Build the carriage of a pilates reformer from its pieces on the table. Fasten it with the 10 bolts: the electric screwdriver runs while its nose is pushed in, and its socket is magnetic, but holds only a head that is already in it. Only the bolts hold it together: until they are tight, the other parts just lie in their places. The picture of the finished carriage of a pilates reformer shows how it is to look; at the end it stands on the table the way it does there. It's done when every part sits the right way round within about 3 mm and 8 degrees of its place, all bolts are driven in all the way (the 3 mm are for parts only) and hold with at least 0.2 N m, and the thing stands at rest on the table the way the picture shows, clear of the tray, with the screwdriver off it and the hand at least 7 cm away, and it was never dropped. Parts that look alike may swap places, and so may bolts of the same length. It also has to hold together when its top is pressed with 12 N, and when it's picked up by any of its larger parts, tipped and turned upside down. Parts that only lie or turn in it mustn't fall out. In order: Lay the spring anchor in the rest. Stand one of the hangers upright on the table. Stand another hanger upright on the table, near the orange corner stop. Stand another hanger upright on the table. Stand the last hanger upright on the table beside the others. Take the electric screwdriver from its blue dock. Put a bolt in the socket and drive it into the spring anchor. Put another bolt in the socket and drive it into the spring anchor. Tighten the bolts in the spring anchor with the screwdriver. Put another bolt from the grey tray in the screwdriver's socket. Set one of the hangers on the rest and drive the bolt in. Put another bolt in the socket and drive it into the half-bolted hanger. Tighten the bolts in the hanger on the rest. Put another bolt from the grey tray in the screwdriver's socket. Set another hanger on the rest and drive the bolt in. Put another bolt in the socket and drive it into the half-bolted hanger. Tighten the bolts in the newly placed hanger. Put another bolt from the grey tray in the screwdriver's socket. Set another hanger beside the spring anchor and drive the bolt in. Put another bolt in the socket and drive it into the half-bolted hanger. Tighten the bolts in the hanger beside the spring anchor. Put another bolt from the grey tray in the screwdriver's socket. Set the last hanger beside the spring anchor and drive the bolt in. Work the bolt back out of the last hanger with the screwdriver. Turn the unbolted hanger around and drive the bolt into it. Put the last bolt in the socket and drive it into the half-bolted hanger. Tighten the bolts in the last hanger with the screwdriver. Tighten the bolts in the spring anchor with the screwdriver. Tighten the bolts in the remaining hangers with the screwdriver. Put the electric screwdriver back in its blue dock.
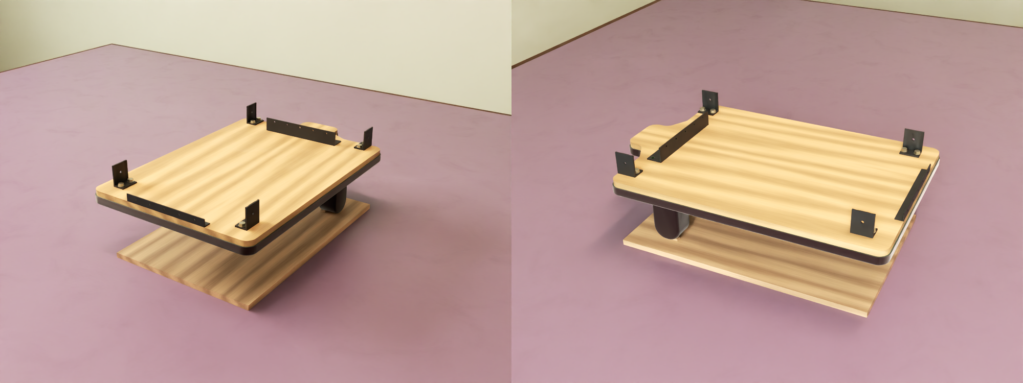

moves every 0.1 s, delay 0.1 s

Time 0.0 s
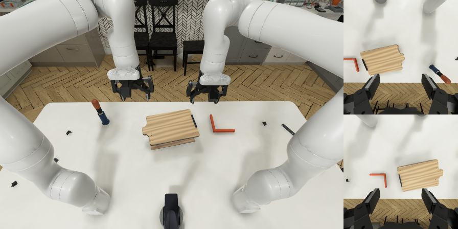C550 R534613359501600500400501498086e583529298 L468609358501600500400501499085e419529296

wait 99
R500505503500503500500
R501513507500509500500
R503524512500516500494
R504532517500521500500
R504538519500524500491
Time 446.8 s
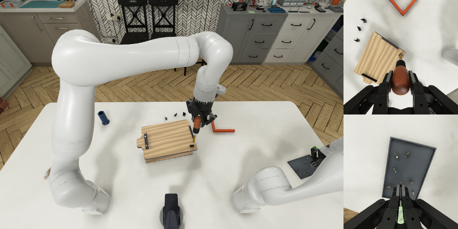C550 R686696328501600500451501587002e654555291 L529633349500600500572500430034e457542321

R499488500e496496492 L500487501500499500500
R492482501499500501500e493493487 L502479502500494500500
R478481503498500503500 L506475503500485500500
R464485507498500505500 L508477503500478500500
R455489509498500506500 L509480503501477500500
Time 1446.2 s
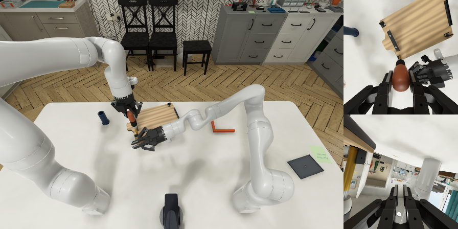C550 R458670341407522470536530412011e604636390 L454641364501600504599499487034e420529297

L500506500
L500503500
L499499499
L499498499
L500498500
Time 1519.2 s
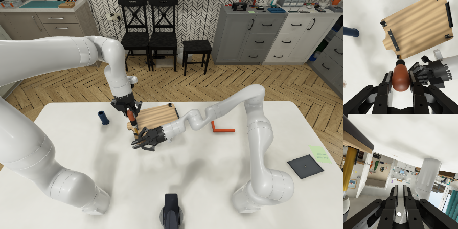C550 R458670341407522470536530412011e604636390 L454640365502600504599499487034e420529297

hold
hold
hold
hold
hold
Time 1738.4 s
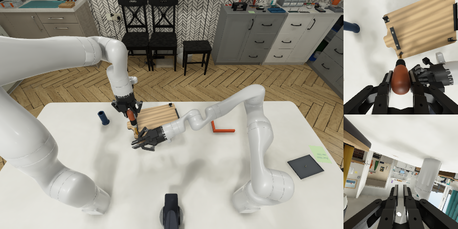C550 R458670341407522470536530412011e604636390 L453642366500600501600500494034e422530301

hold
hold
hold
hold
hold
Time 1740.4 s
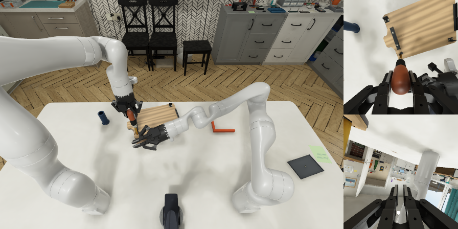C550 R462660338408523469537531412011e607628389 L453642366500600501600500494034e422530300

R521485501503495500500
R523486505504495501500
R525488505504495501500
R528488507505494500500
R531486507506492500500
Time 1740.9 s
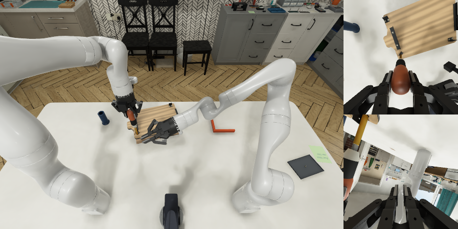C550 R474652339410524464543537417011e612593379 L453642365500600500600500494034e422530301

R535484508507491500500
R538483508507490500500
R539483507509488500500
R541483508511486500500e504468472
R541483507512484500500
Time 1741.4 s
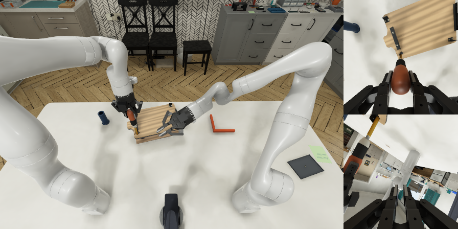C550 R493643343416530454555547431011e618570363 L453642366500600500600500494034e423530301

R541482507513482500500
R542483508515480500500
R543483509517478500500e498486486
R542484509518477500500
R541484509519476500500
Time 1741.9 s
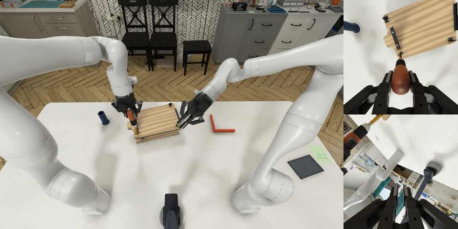C550 R515634347433544440572561466011e619558351 L453642366500600500600500494034e423530301

R540485509519476499500
R539485509518476499500e494491491
R532487507514480500500
R522492506510486500500
R508498508509488501500
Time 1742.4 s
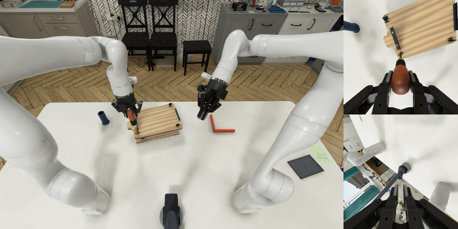C550 R535625352458565437575564516011e618553345 L453642365500600500600500494034e422530301

R496503513511486503504
R487509519514482505500
R483512525517479506500e479509521
R481514528519477507500
R480516528520477507500
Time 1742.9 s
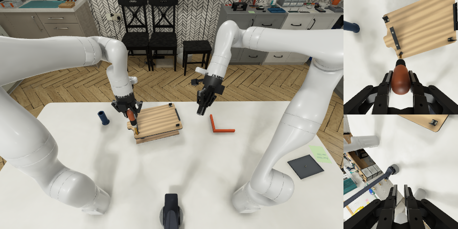C550 R534627359469575442564562546015e613556351 L453642365500600500600500494034e423530301

R480520529520477507500
R479524528521477507500
R480530529521477508503
R480534529520477508500e491510512
R482540529520478507500
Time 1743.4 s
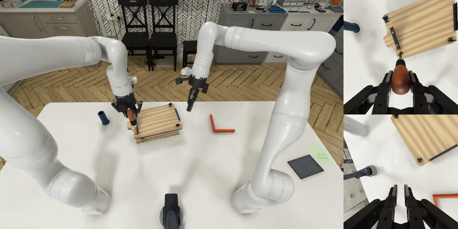C550 R522639375480591463524541588015e604561360 L453642366500600500600500494034e423530301

R481543528520478507496
R482544526519479507500
R483542524518480507500
R487540517514485506507
R492538510509491504500
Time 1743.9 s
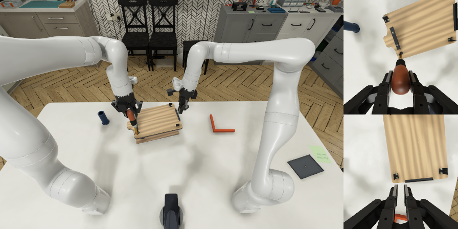C550 R513661389479597487482510598014e601570369 L453642366500600500600500494034e422530301

R496531505505496502500
R498523502
R499513501
hold
hold
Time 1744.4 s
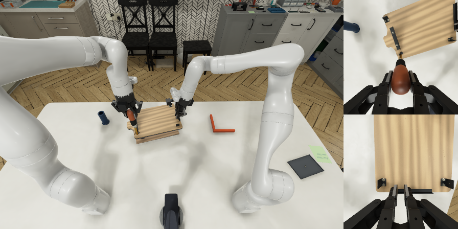C550 R510675392477597493474501596014e601577373 L453642366500600500600500494034e422530301

hold
hold
hold
hold
hold
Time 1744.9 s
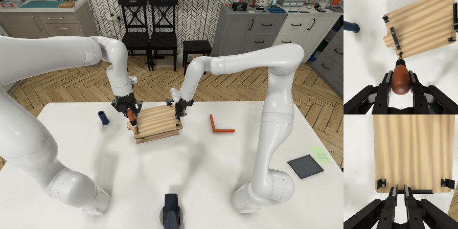C550 R510675392476597493474500596014e601577373 L453642366500600500600500494034e423530301

L501499501500494500500
L501499501500487500500
L501499501500484500500
L500499501501484500500
L500499501501483500500
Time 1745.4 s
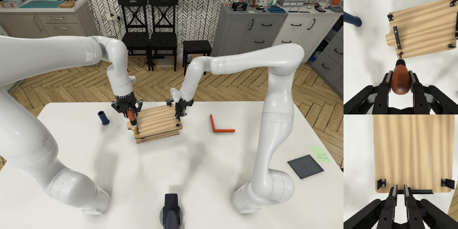C550 R510675392476597493474500596014e601577373 L453642365500600500600500509034e423530301

L500499501500483500500
L500499500500483500500
L500499500500484500500
L500499500500489500500
hold
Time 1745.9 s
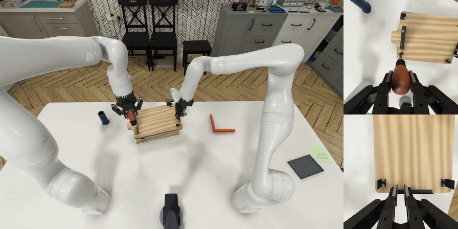C550 R510675392476597493474500596014e601577373 L453642365500600500592500539034e423530300

L500499500500499500500
hold
hold
hold
hold
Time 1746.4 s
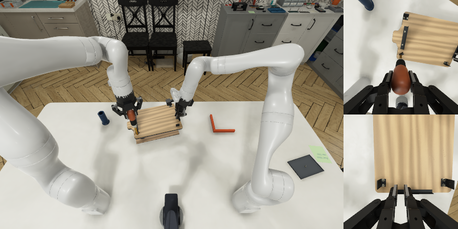C550 R510675392476597493474500596014e601577373 L453642365500600500590500543034e423530300

hold
hold
hold
hold
hold
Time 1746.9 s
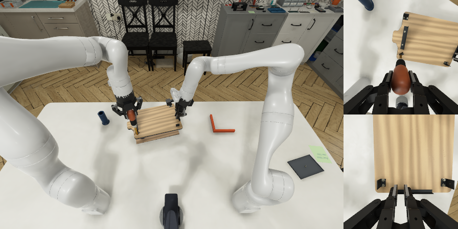C550 R510675392476597493474500596014e601577373 L453642365500600500590500543034e423530300

hold
hold
hold
hold
hold
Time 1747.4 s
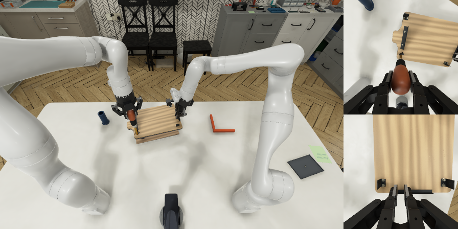C550 R510675392476597493474500596014e601577373 L453642365500600500590500543034e423530300

hold
hold
hold
hold
hold
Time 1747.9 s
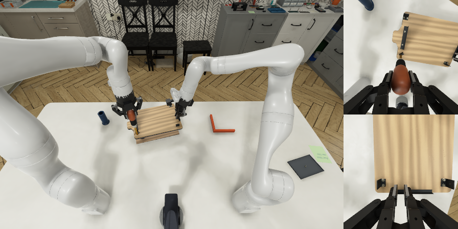C550 R510675392476597493474500596014e601577373 L453642365500600500590500543034e423530300

hold
hold
hold
hold
hold
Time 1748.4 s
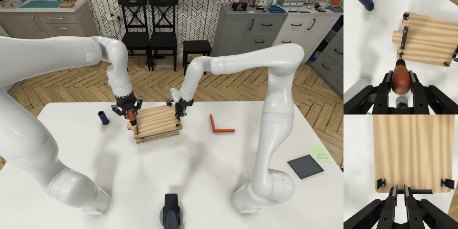C550 R510675392476597493474500596014e601577373 L453642365500600500590500543034e423530300

hold
hold
hold
hold
hold
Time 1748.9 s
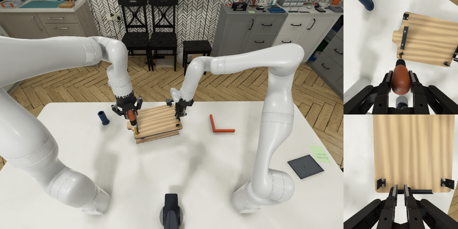C550 R510675392476597493474500596014e601577373 L453642365500600500590500543034e423530300

hold
hold
hold
hold
hold
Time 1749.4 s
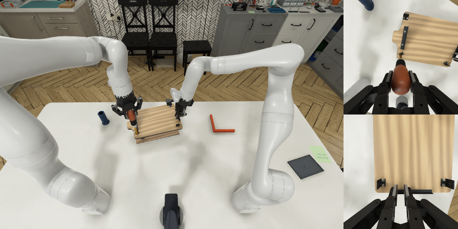C550 R510675392476597493474500596014e601577373 L453642365500600500590500543034e423530300

hold
hold
hold
hold
hold
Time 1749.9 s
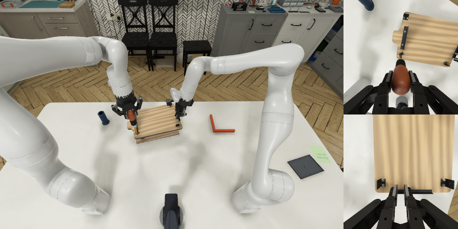C550 R510675392476597493474500596014e601577373 L453642365500600500590500543034e423530300

hold
hold
hold
hold
hold
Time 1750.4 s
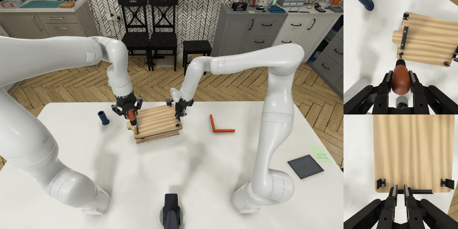C550 R510675392476597493474500596014e601577373 L453642365500600500590500543034e423530300

hold
hold
hold
hold
hold
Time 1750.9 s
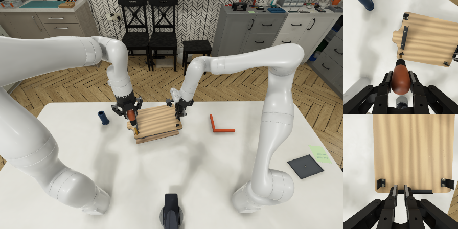C550 R510675392476597493474500596014e601577373 L453642365500600500590500543034e423530300

hold
hold
hold
hold
hold
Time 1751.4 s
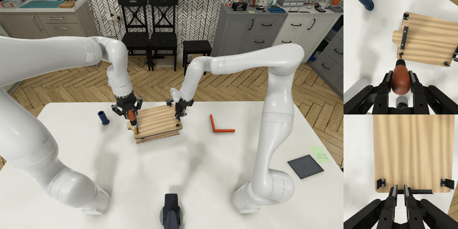C550 R510675392476597493474500596014e601577373 L453642365500600500590500543034e423530300

hold
hold
hold
hold
hold
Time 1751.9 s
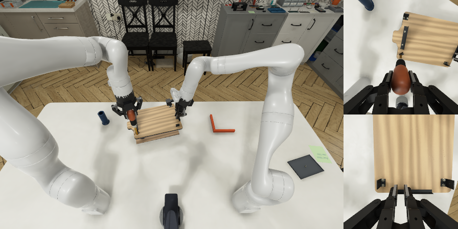C550 R510675392476597493474500596014e601577373 L453642365500600500590500543034e423530300

hold
hold
hold
hold
hold
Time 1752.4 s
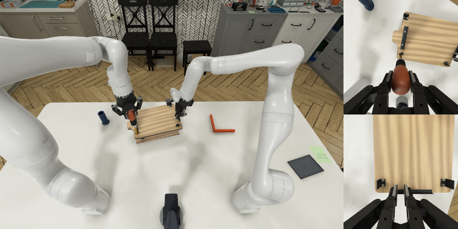C550 R510675392476597493474500596014e601577373 L453642365500600500590500543034e423530300

hold
hold
R500502500
R500505500
R500507499
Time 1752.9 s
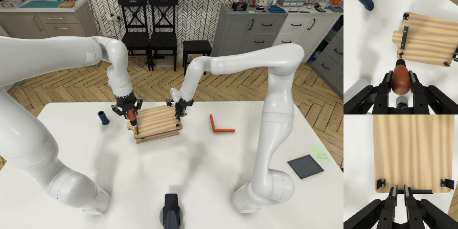C550 R510675392476597493474500597014e601577373 L453642365500600500590500543034e423530300

R499507499
R499506500
R500504500
R501503500
hold
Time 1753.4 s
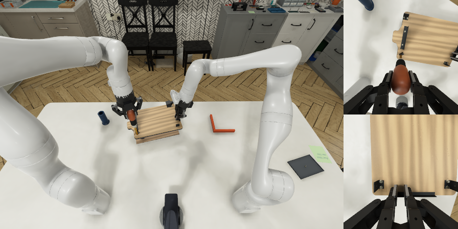C550 R510678392476597493474500596014e601578374 L453642365500600500590500543034e423530300

R500502500
hold
hold
L500499501
hold
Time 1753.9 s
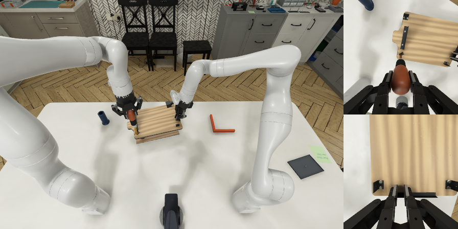C550 R510679392476597493474500597014e601578374 L453642365500600500590500543034e423530300

hold
hold
hold
hold
hold
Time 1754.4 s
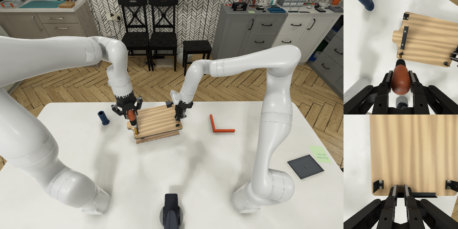C550 R510679392476597493474500596014e601578374 L453642365500600500590500543034e423530300

hold
hold
hold
hold
hold
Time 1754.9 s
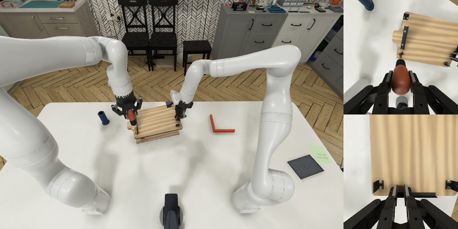C550 R510679392476597493474500596014e601578374 L453642365500600500590500543034e423530300

hold
hold
hold
hold
hold
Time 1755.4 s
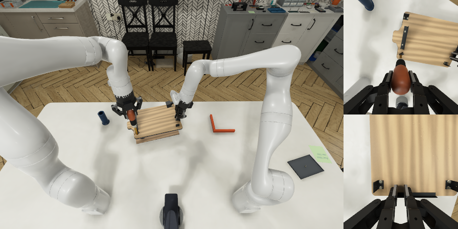C550 R510679392476597493474500596014e601578374 L453642365500600500590500543034e423530300

hold
hold
L499499500
L499499500501500499500
R500501500 L498498500
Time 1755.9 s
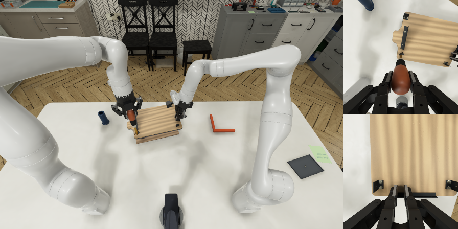C550 R510679392476597493474500596014e601578374 L453642365500600500590500543034e423530300

L497498499501500498500
hold
L497498499501499498500
R501502500500499500500 L497497499502499497500
L496496499
